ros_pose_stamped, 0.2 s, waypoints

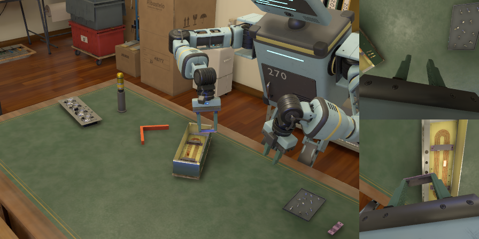R 498 -104 131, 13 25 -96, 70 -71 -9, 52. L 542 219 174, -6 -22 -97, 20 95 -23, 36. Base. Camera 1550 775 918, -62 -62 -48, -71 70 2
right_pose: {position: {x: 0.4976, y: -0.1043, z: 0.1309}, orientation: {x: -0.919, y: -0.369, z: -0.106, w: 0.093}}
right_gripper: {position: 0.0521}
left_pose: {position: {x: 0.5421, y: 0.2190, z: 0.1738}, orientation: {x: -0.103, y: -0.988, z: 0.113, w: 0.018}}
left_gripper: {position: 0.0358}
base: {forward: 0.0000, left: 0.0000, turn_left: 0.000}

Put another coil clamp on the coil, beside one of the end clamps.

right_pose: {position: {x: 0.5023, y: -0.1472, z: 0.1145}, orientation: {x: -0.950, y: -0.310, z: -0.030, w: 0.028}}
right_gripper: {position: 0.0501}
left_pose: {position: {x: 0.5462, y: 0.2357, z: 0.1640}, orientation: {x: -0.090, y: -0.992, z: 0.082, w: 0.016}}
base: {forward: 0.0000, left: -0.0002, turn_left: 0.000}
